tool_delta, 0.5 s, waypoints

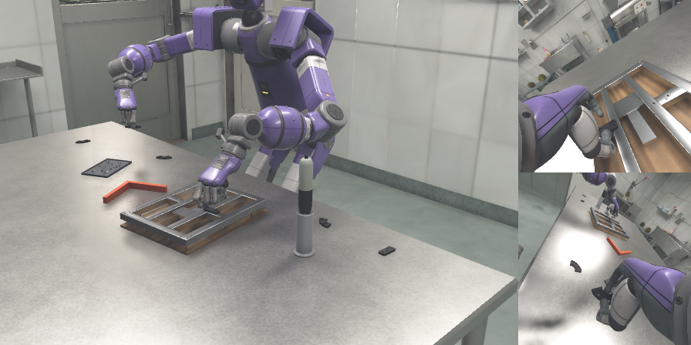R -445 549 1887, 0 100 0, 27 0 -96, 5, tips 17 32 107, 18 59 108, 6 45 63, -10 43 56. L -124 585 1297, -7 100 0, 60 4 80, 16, tips 17 -25 106, 17 -69 107, 7 -44 72, -10 -41 65. Base. Camera 636, 0 35 94, 100 1 0

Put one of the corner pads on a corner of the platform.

R489609494500501504495t500506496i501493497m500500500r500500501 L482522424499499502501t500501501i500500500m500500502r500500501 B500500500
